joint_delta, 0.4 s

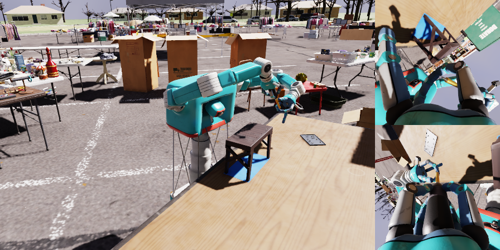R joints 114 36 -71 86 -58 59 48, 430 103 347, 1 65 -76, -88 -35 -31, 28, tips 0 -20 122, 20 0 123, 0 21 122, -20 0 122. L joints 63 83 -57 109 -30 53 19, 434 204 219, 0 -89 -46, 100 0 0, 0, tips 0 4 111, 91 0 113, 0 -5 110, -90 0 113. Torso joints 345. Base. Camera 1070 -1144 722, -67 64 -38, 70 71 -2

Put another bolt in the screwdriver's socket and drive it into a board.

R502512505505506509498485t501523487i466497477m508469480r526497485 Lt500500500i500500500m500501499r500500500
